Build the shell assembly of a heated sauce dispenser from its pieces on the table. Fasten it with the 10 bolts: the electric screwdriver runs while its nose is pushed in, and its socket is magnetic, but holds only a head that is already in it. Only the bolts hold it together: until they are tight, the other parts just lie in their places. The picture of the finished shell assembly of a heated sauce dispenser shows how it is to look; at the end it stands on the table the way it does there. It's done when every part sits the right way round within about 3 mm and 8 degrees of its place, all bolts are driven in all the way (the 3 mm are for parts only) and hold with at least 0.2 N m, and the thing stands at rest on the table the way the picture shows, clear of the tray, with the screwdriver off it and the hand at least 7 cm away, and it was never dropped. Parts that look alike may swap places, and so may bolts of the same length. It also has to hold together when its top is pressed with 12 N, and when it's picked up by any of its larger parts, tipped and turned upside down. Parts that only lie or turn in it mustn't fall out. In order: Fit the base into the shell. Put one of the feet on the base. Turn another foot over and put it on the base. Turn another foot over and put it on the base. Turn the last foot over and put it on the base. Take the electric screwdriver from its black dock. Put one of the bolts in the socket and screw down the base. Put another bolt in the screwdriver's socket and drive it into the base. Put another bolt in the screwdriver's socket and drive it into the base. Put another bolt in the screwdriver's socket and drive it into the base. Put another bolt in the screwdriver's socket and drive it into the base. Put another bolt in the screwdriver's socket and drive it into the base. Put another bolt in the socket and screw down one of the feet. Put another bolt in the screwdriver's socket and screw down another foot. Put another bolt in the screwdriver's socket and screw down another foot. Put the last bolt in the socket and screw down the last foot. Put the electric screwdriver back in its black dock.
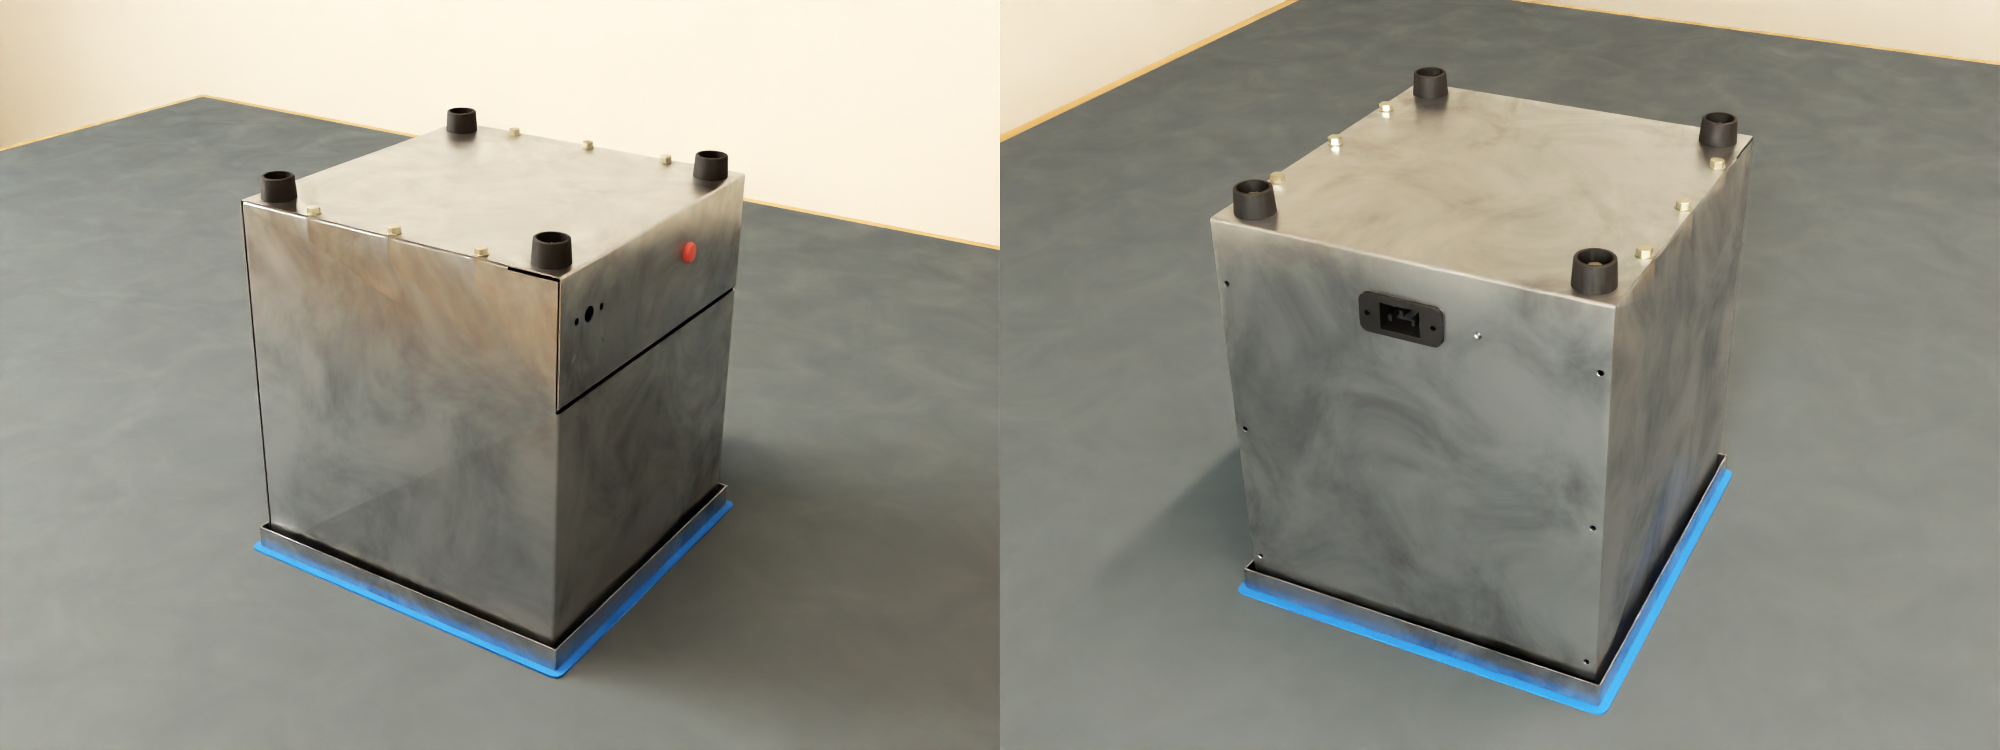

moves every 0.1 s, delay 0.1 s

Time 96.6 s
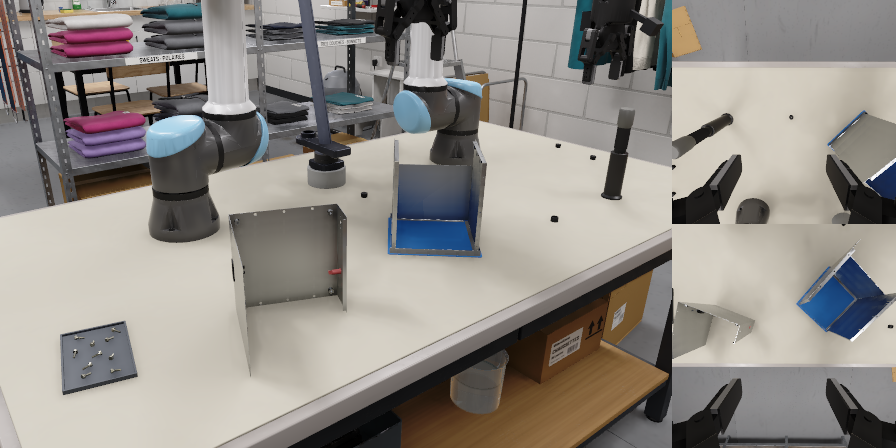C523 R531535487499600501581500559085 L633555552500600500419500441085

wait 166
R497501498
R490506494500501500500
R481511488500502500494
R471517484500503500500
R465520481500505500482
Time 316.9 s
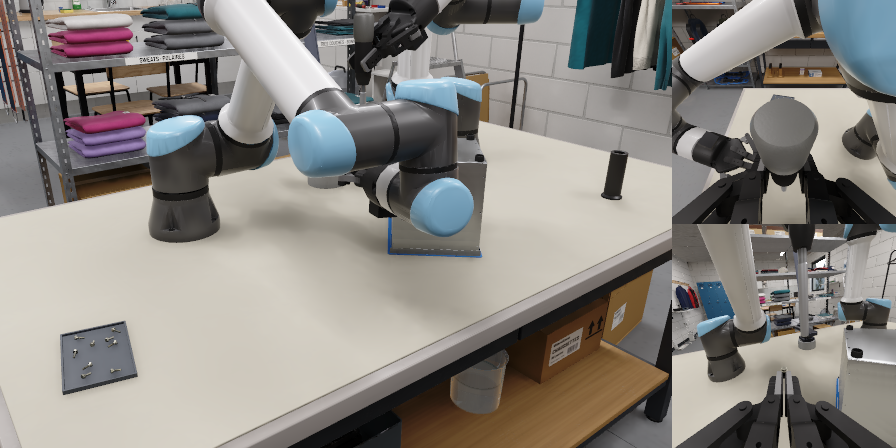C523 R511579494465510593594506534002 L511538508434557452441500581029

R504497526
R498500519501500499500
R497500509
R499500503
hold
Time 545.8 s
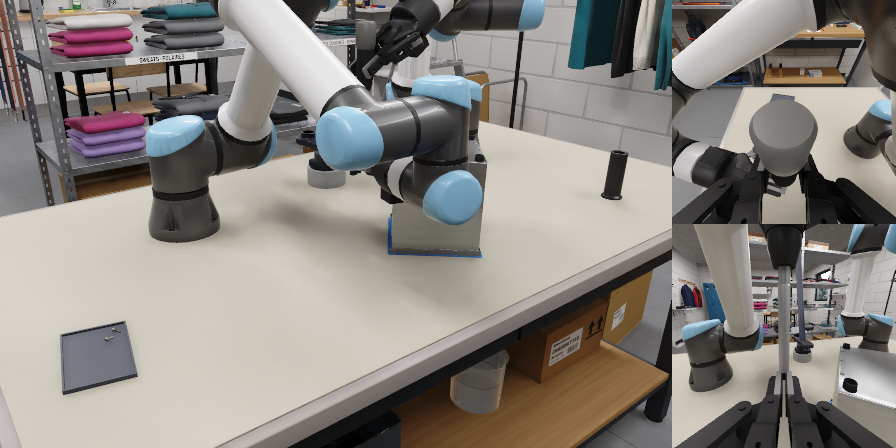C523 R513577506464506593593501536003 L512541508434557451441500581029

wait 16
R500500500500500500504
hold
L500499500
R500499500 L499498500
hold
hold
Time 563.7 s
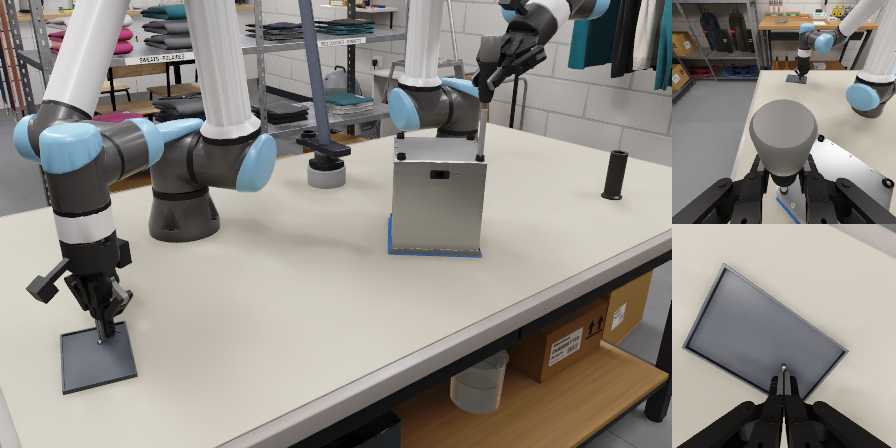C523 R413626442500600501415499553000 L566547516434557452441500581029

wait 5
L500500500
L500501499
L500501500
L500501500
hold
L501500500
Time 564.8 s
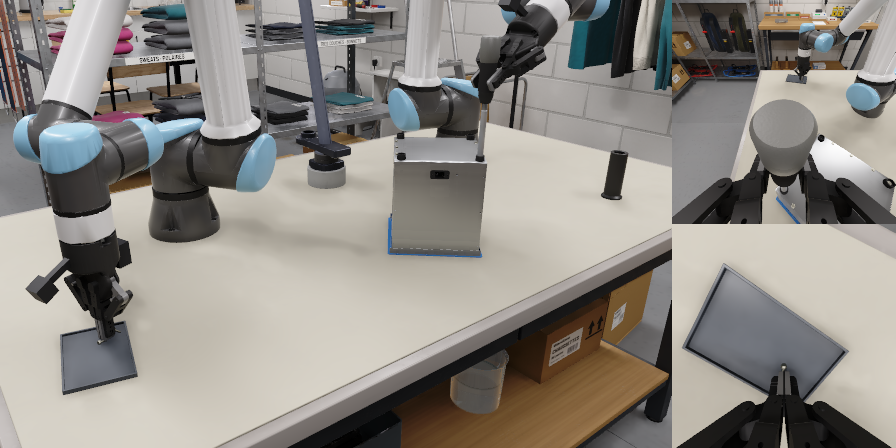C523 R413626442500600501415499553000 L566547516434557451441500581029

hold
L501500501
L499500501
L498501501
hold
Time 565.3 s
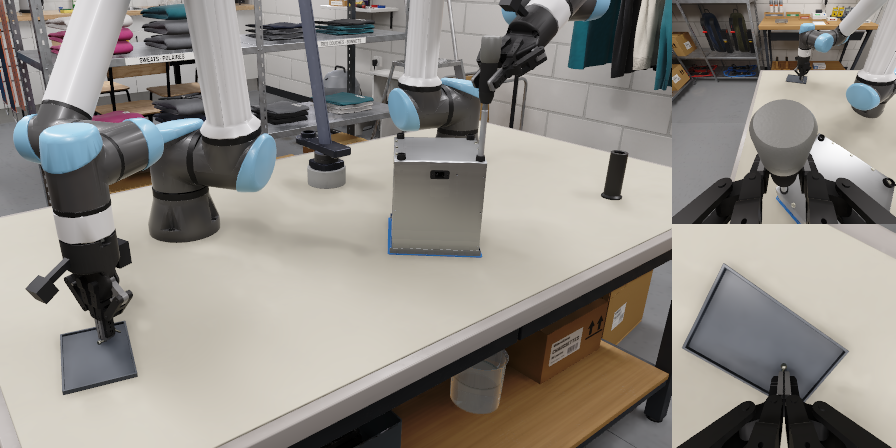C523 R413626442500600501415499553000 L566547516434557451441500581029

L498500499
L498501498
L499501498
L502501498
L503501499
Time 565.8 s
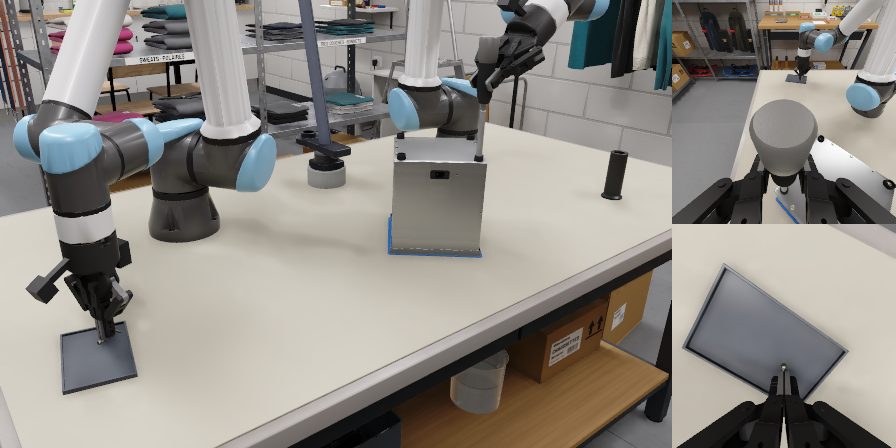C523 R413626442500600501415499553000 L565547515434557452441500581029

L503501501
L502502503
L500501502
L499501500
L499502499
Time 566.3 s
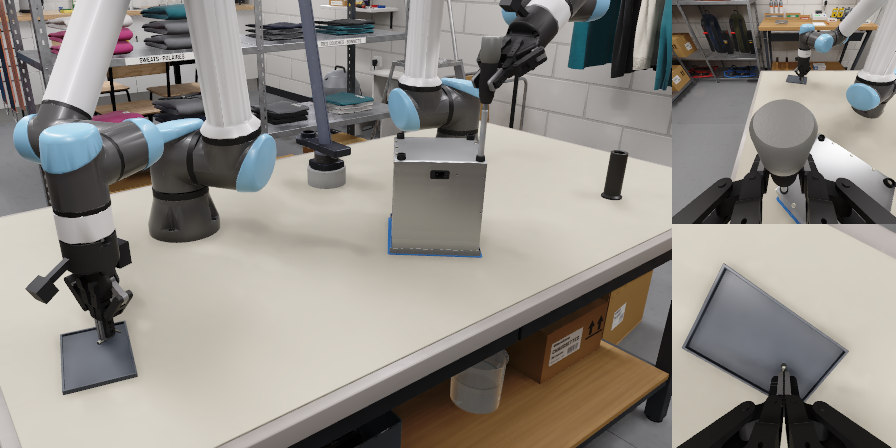C523 R413626442500600501415499553000 L566548516434557451441501581029

L499504500
L499504500
L499504500
hold
hold
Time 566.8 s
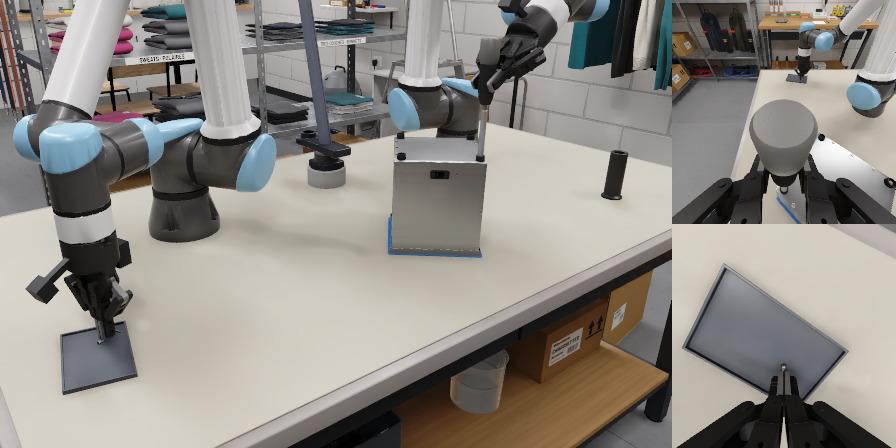C523 R413626442500600501415499553000 L566548516434557451441500581029

hold
L500504499
hold
hold
hold
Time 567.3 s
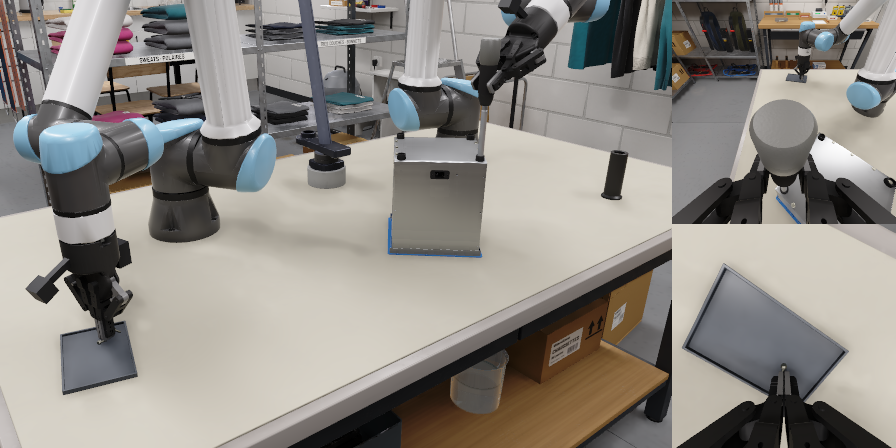C523 R413626442500600501415499553000 L566548516434558452441500581029

hold
hold
hold
hold
hold
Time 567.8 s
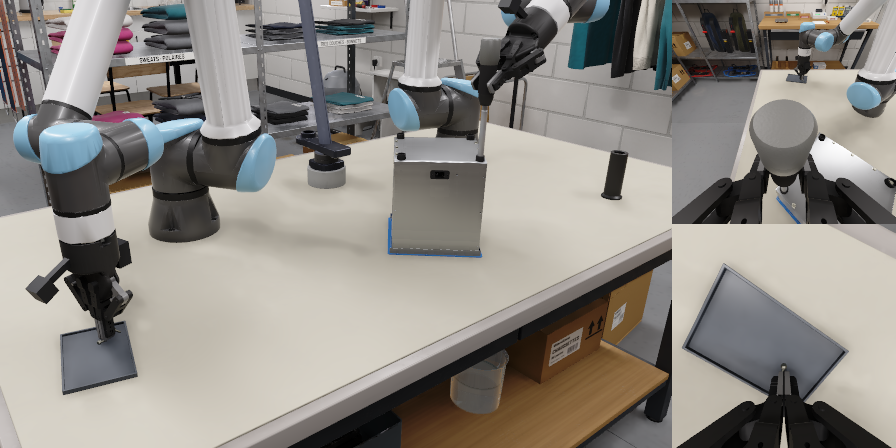C523 R413626442500600501415499553000 L566548516434557451441501581029

hold
hold
hold
hold
hold
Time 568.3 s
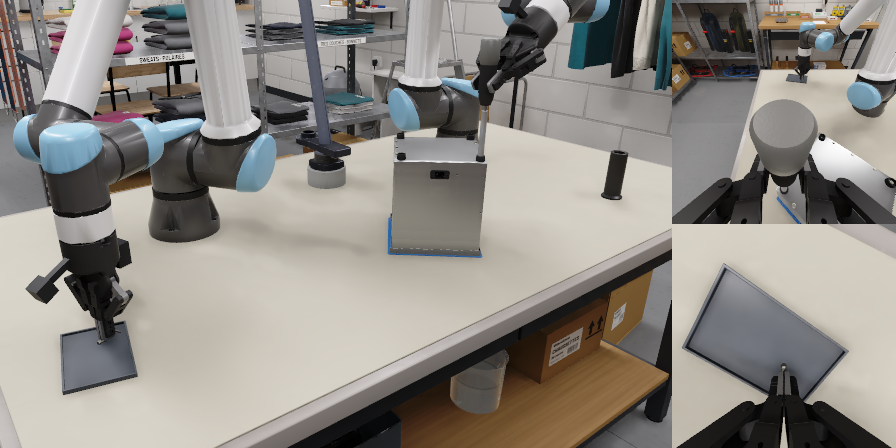C523 R413626442500600501415499553000 L566548516434557451441501581029

hold
hold
hold
hold
hold
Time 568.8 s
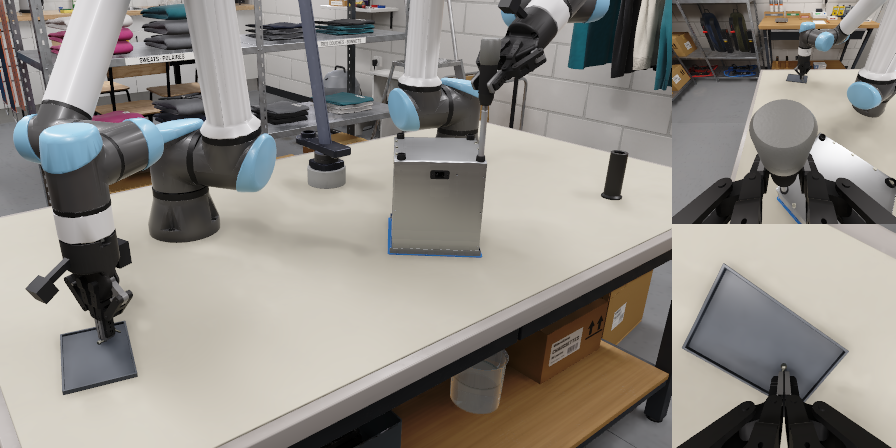C523 R413626442500600501415499553000 L566548516434557451441501581029

hold
hold
hold
hold
hold
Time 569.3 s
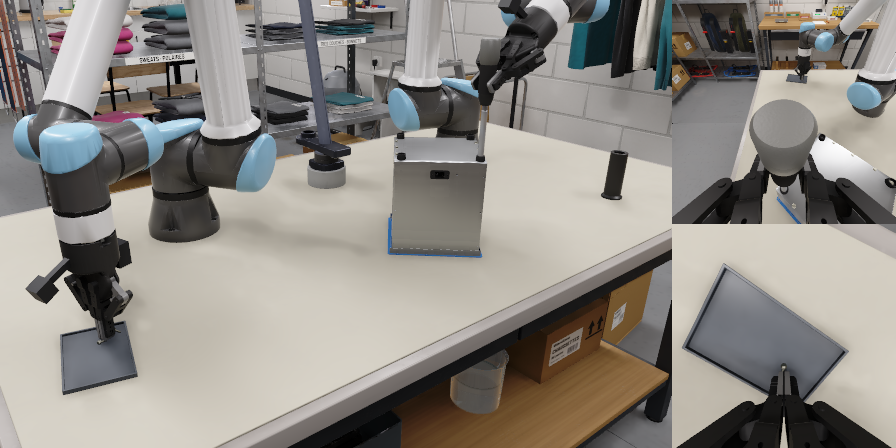C523 R413626442500600501415499553000 L566548516434557451441501581029

hold
hold
hold
hold
hold
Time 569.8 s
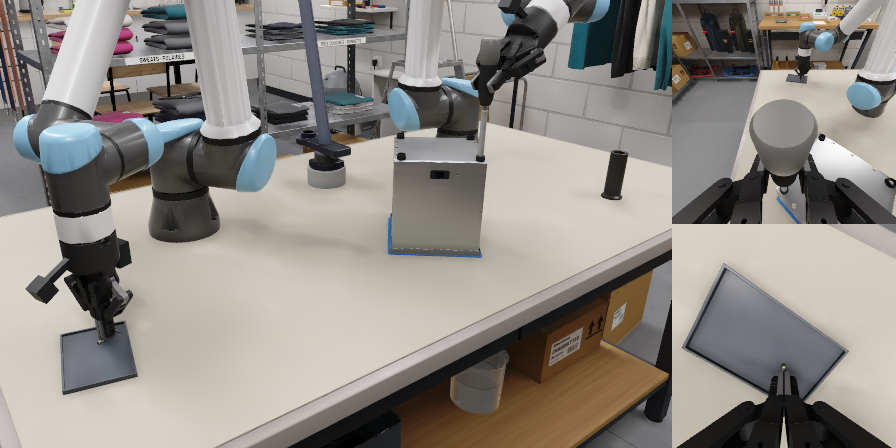C523 R413626442500600501415499553000 L566548516434557451441501581029

hold
hold
hold
hold
hold
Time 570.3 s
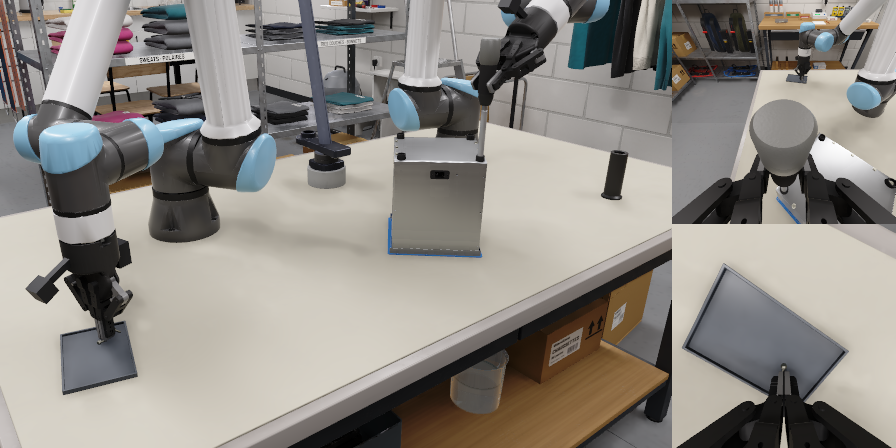C523 R413626442500600501415499553000 L566548516434557451441500581029

hold
hold
hold
hold
hold
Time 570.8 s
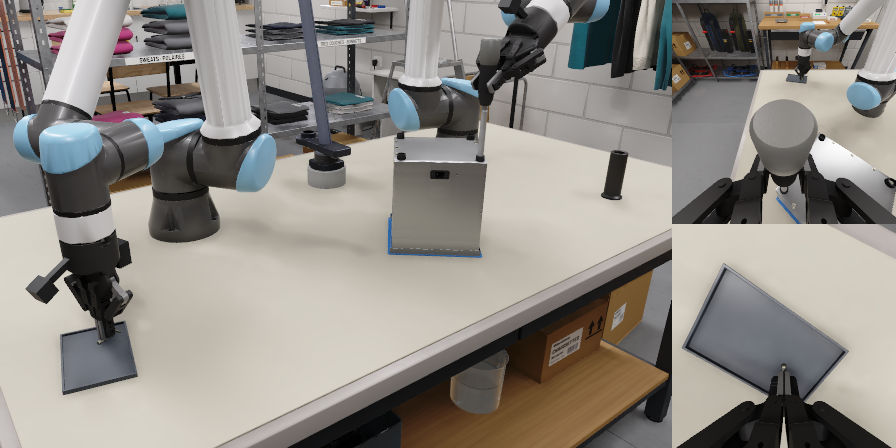C523 R413626442500600501415499553000 L566548516434557451441500581029

hold
hold
hold
R501498500
R503489502
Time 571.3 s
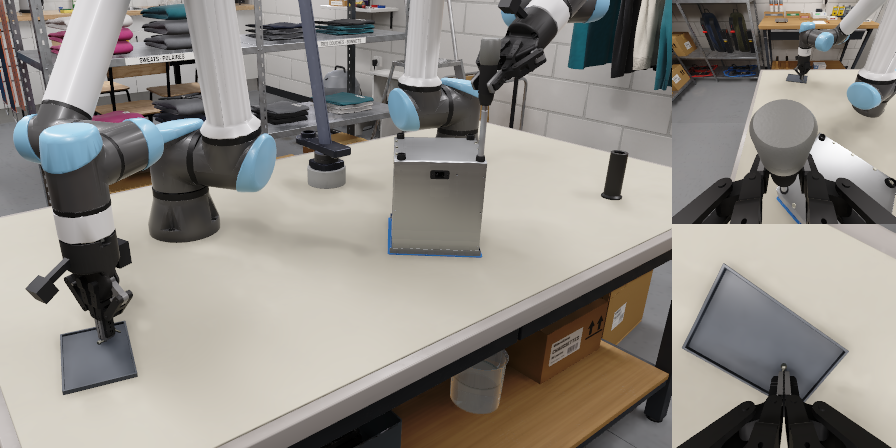C523 R413626442500600501415499553000 L566548516434557451441501581029

R505478503500500500514
R508468502500500500509
R510464502
R510465503
R508471503
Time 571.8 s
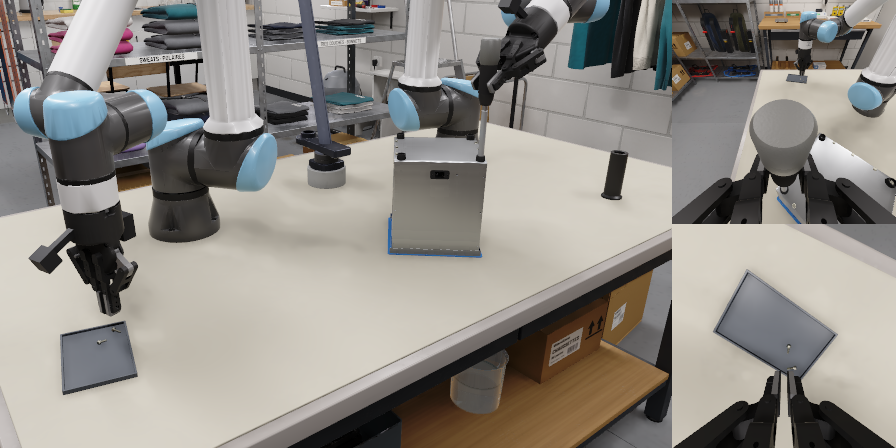C523 R417614443500600501415500553009 L566548515434557451441501581029

R506477501
R504485500
R502492500
hold
hold
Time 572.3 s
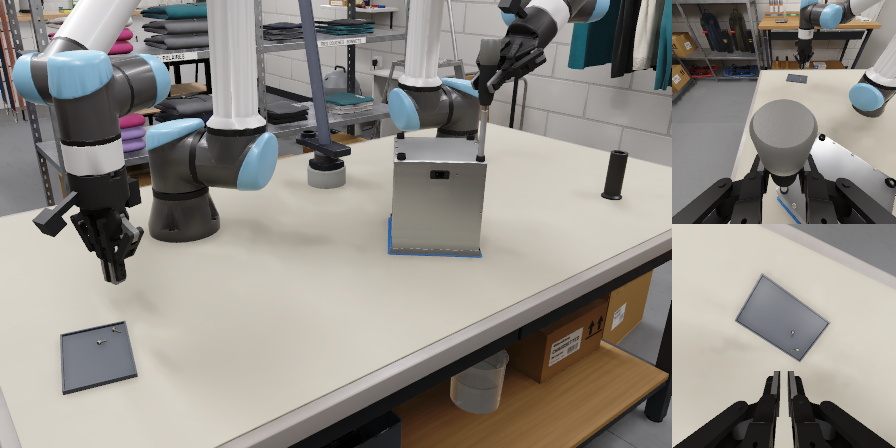C523 R419603444500600501415499553008 L566548516434557451441501581029

hold
hold
hold
hold
hold
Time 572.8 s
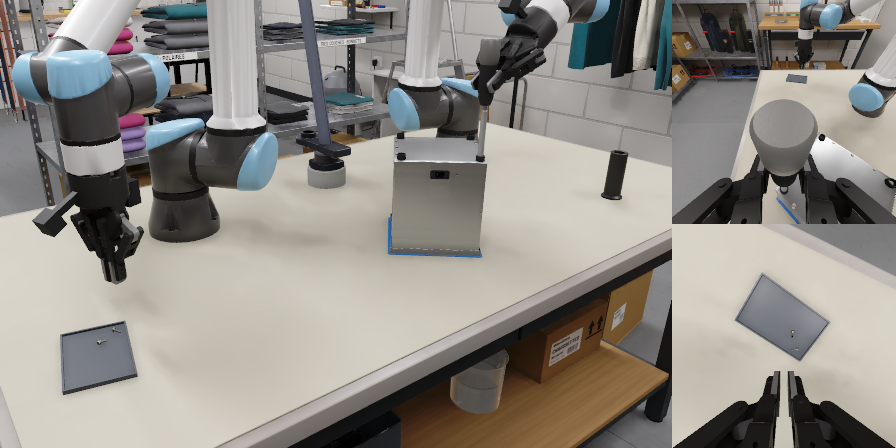C523 R419603444500600501415499553008 L566548516434557451441500581029

hold
hold
hold
hold
hold
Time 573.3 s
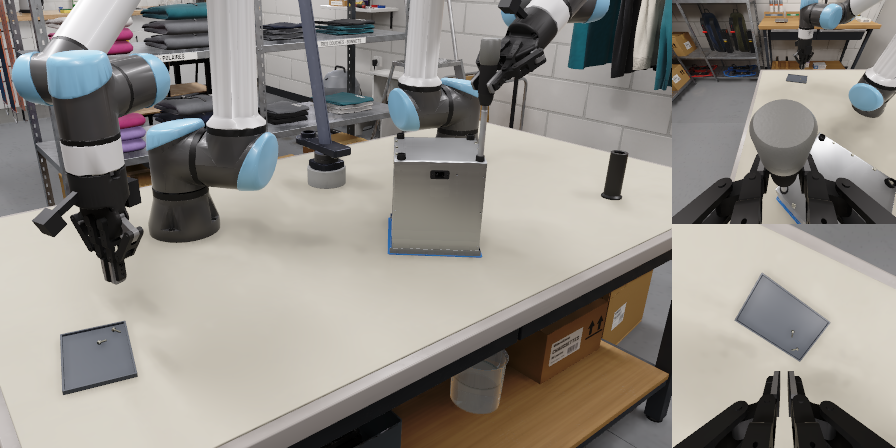C523 R419603444500600501415499553008 L566548516434557451441501581029

hold
hold
hold
hold
hold
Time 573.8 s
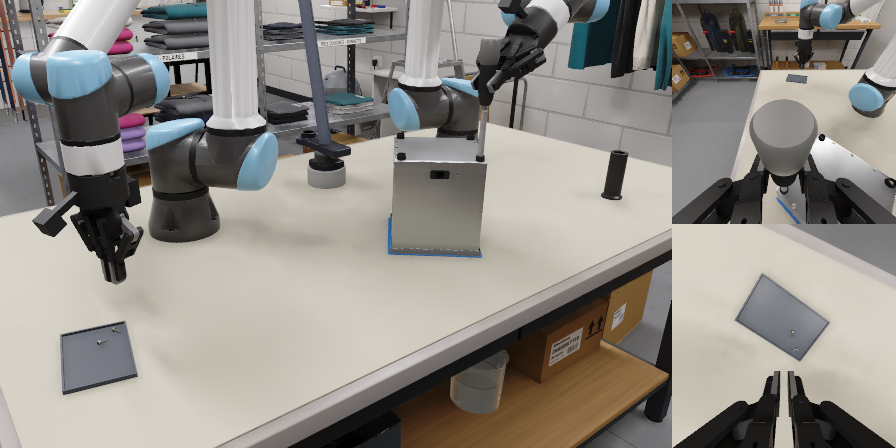C523 R419603444500600501415499553008 L566548516434557451441501581029

hold
hold
hold
hold
hold
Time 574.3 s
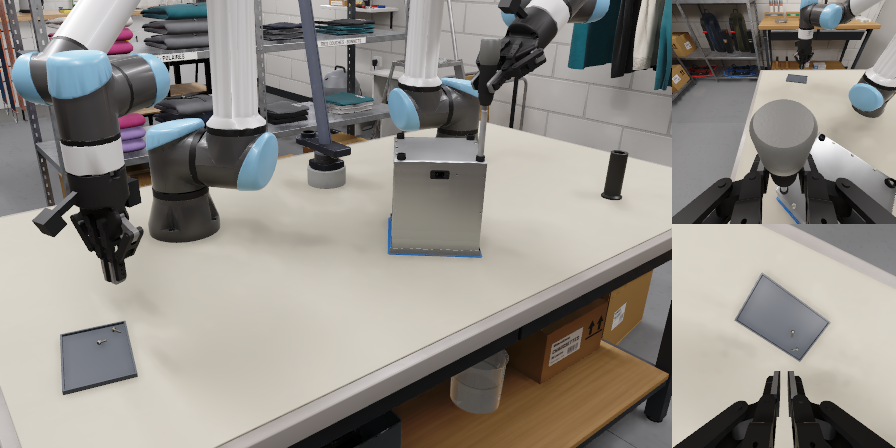C523 R419603444500600501415499553008 L566548516434557451441501581029

hold
hold
hold
hold
hold
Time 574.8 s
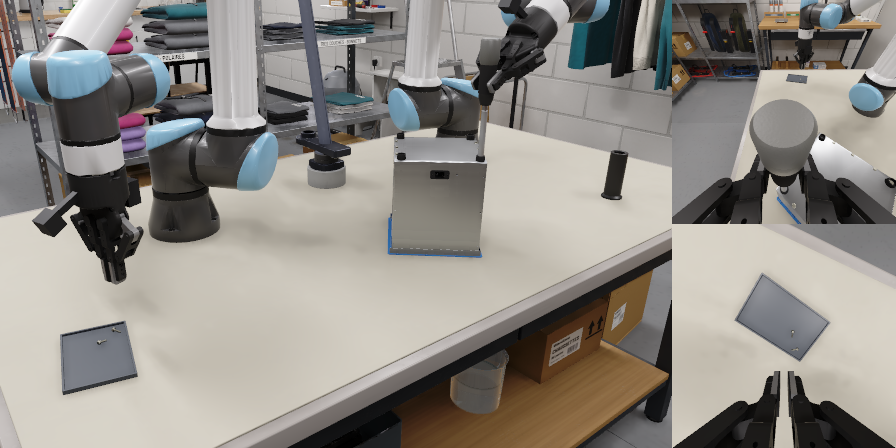C523 R419603444500600501415499553008 L566548516434557451441501581029

hold
hold
hold
hold
hold
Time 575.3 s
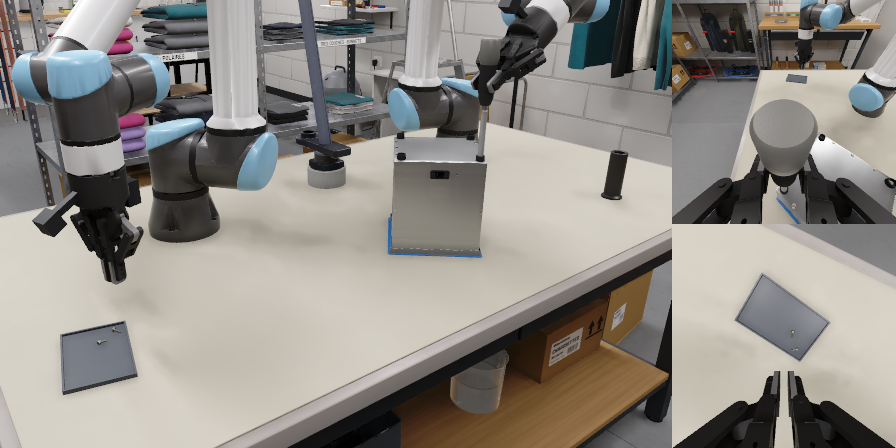C523 R419603444500600501415499553008 L566548516434557451441501581029

hold
hold
hold
hold
hold
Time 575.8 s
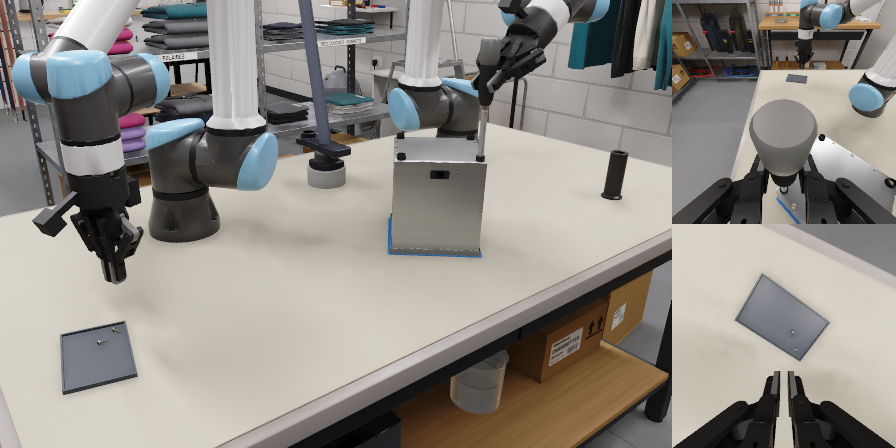C523 R419603444500600501415499553008 L566548516434557451441501581029

hold
R498505499500501500500 L500502500
R495513498500502500500 L500499500
R491522498500504500500 L499498500
R487528496499506500500 L499498500
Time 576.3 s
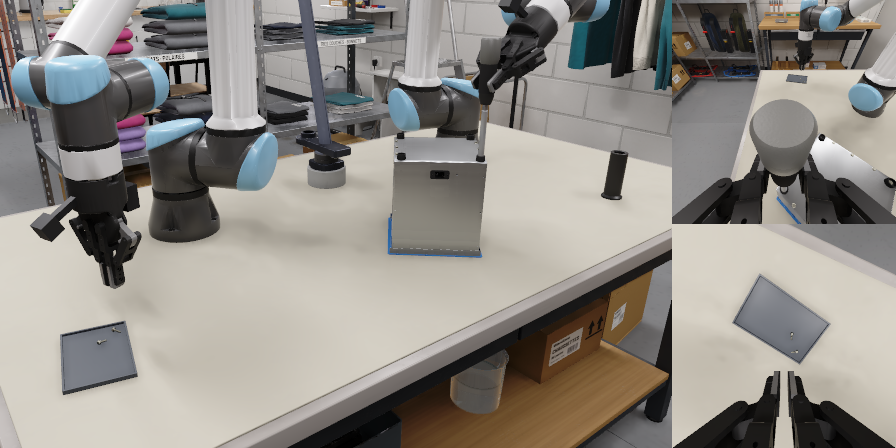C523 R418606443500600502416499555008 L566548516434557451441501581029

R487532496500506500500 L499498500
R491530498500505500500 L500497500
R495525500
R498518500499501501500
R500510500 L500500500
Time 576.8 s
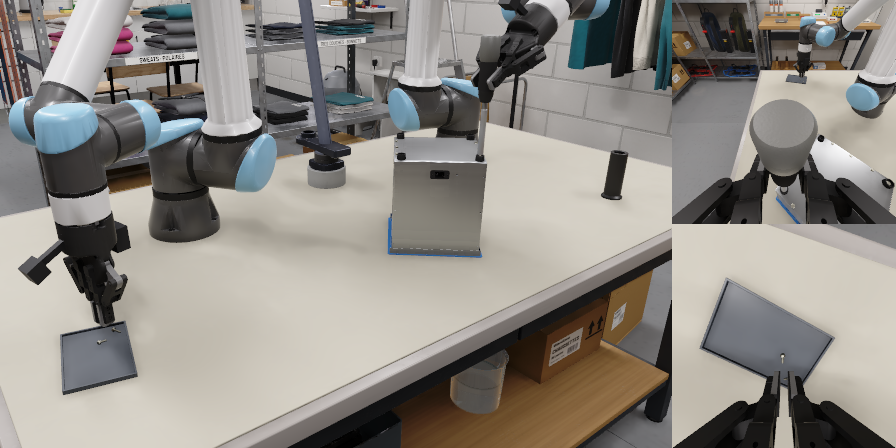C523 R413621442501600502421499562008 L566547516434557452441500581029

hold
L500501500
L500501500
L501502500
hold
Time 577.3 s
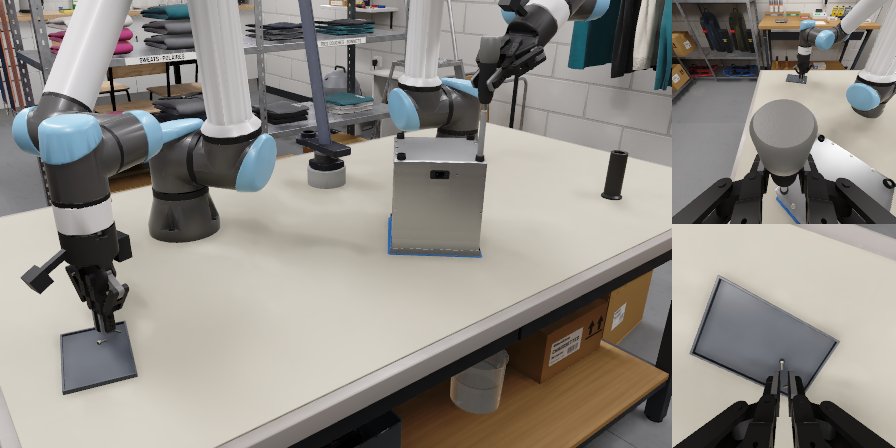C523 R413623442500600501421499562008 L566548515434557452441500581029

hold
L501501501
hold
L500501502
L499501501
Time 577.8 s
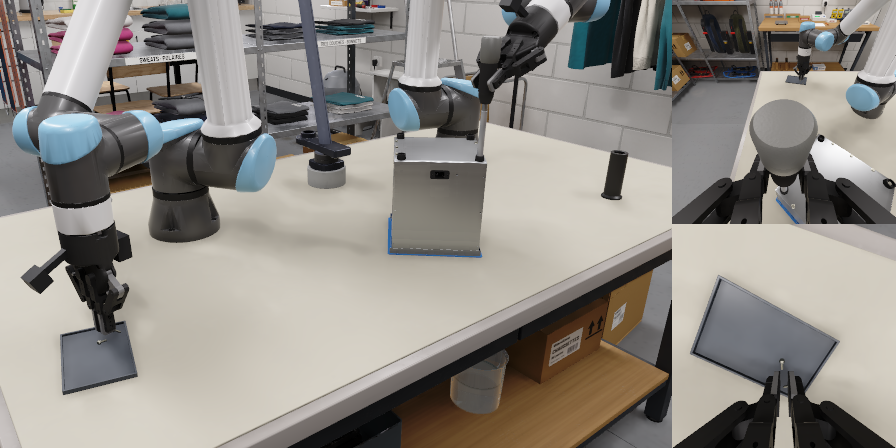C523 R413623442500600501421499562008 L566548516433556451441500581029

L498501500
L498501499
L499501498
L500500498
L502500499
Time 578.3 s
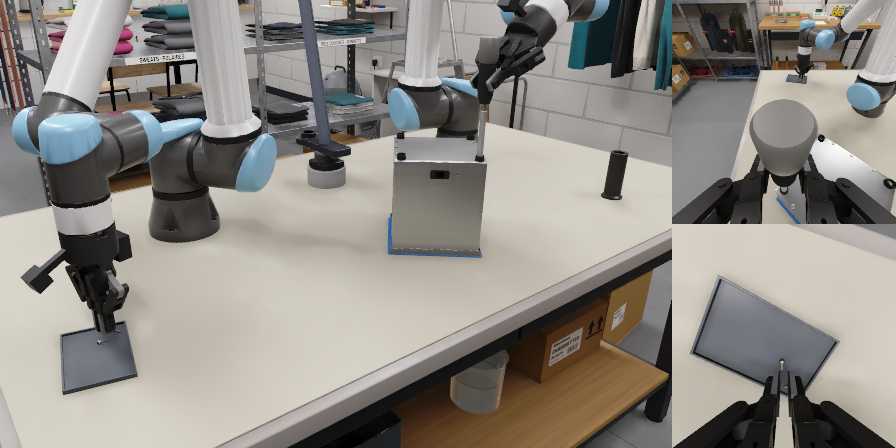C523 R413623442500600501421499562008 L566548516434557452441500581029

L503500500
L503500501
L501499502
L498499502
L497499502
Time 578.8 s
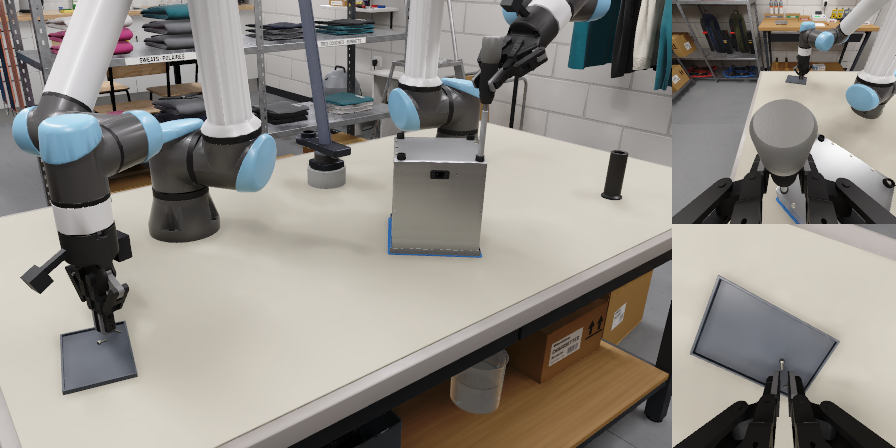C523 R413623442500600501421499562008 L566548516433556451441500581029

L497499500
hold
L500499499
L502499499
hold
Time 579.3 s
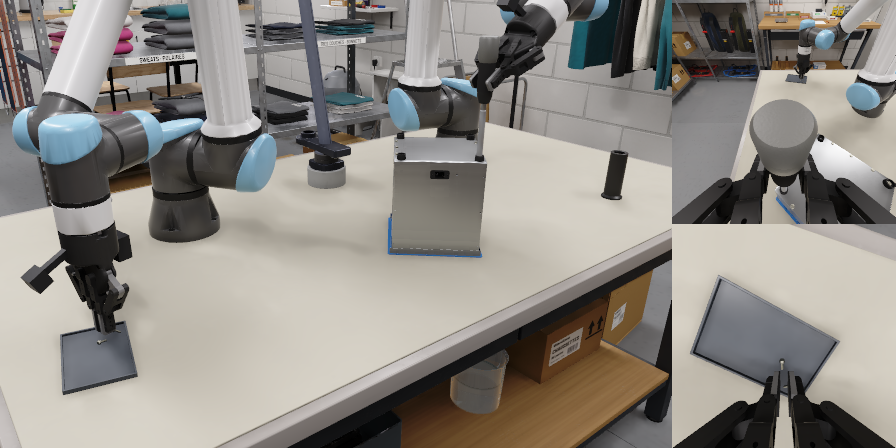C523 R413623442500600501421499562008 L565548516434557451441501581029

hold
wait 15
R500501500
R500503500
R501505500
R501505500
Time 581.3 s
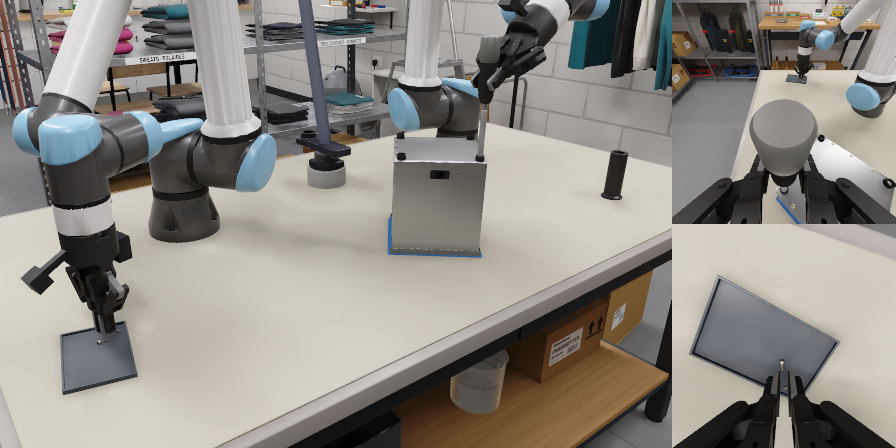C523 R413624442500600501421499562008 L566547516434557452441500581029

R500505500500500500503
R500504499500500500503
R501503499500500500503
R500502500500500500497
R499502500
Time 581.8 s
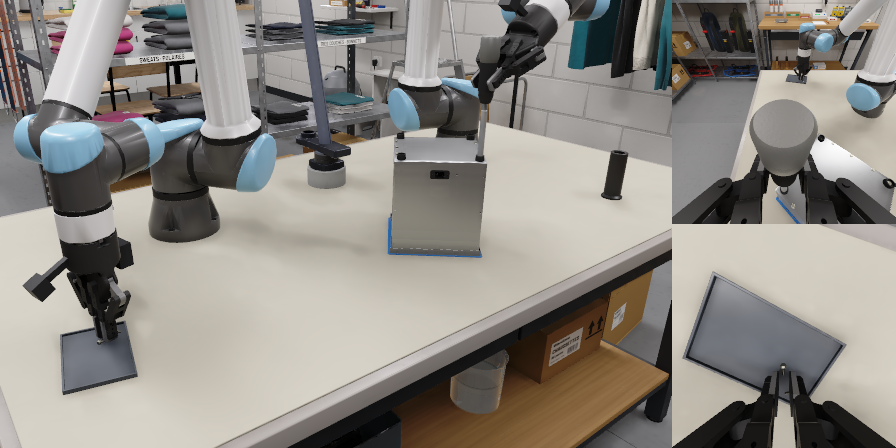C523 R413626442500600501421499562011 L566547516434557452441500581029

R499501499
R500501498
R500501499
hold
R499501500
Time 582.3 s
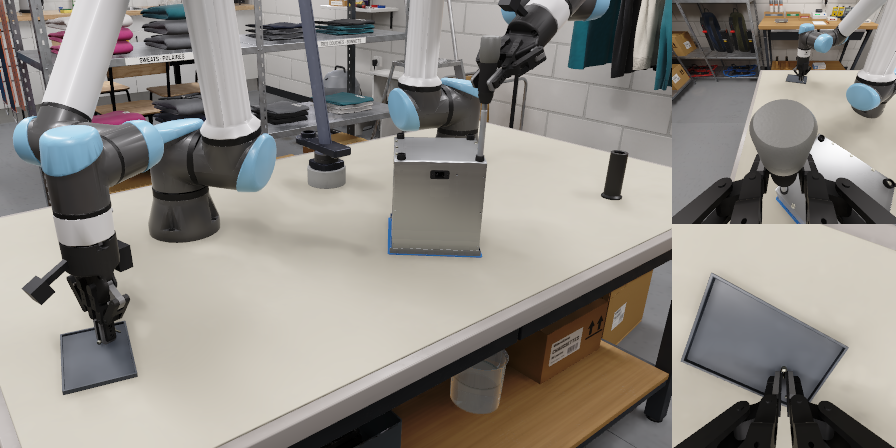C523 R413627441500600501421499562006 L566547516434557452441500581029

R500501499
hold
hold
hold
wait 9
R500500500500500500494 L500500500
